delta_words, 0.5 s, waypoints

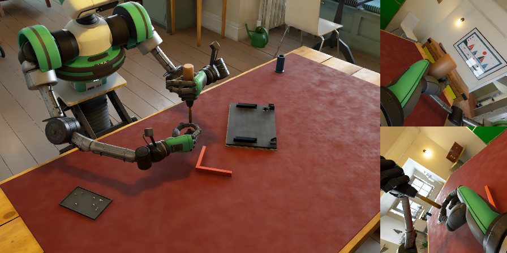R 6 800 1150, 32 -12 94, 95 1 -33, 0, tips 17 38 106, 19 51 108, 7 44 70, -10 41 62, -22 40 56. L -67 628 1127, -98 0 -18, -18 -2 98, 0, tips 14 -46 121, 23 -44 124, 5 -46 123, -9 -34 66, -21 -35 66. Base. Camera 1720, 0 58 82, 100 0 0

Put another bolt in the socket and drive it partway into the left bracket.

R left 1 up 2t500501500i501498499m500500500r500500500l500500500 L up 1 tipaway 0t502481491i494515491m500511493r500497494l500496493 B500500500
